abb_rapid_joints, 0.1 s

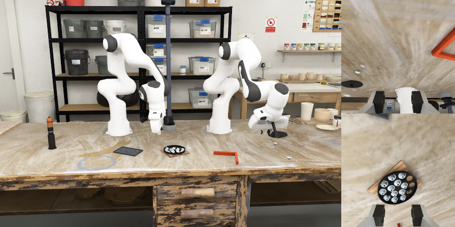R joints 8 12 25 135 10 42 -51, 455 -78 141, -22 11 -97, -94 24 24, 34. L joints -6 27 -6 104 0 75 -7, 598 476 163, -44 -4 -90, 8 -100 1, 34. Camera 2013 -113 618, -97 6 -24, 6 100 0
T_ROB_R: MoveAbsJ [7.6,12.4,24.8,134.7,10.5,42.0,-51.3], vmax, fine, tool0;
T_ROB_R: g_MoveTo 34.2;
T_ROB_L: MoveAbsJ [-6.2,27.3,-5.7,104.0,-0.1,74.8,-6.9], vmax, fine, tool0;
T_ROB_L: g_MoveTo 34.4;

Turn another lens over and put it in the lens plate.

T_ROB_R: MoveAbsJ [-0.7,9.6,29.3,138.8,33.0,38.1,-73.4], vmax, fine, tool0;
T_ROB_R: g_MoveTo 34.7;
T_ROB_L: MoveAbsJ [-9.0,34.5,-7.4,97.2,-1.2,79.4,-9.6], vmax, fine, tool0;
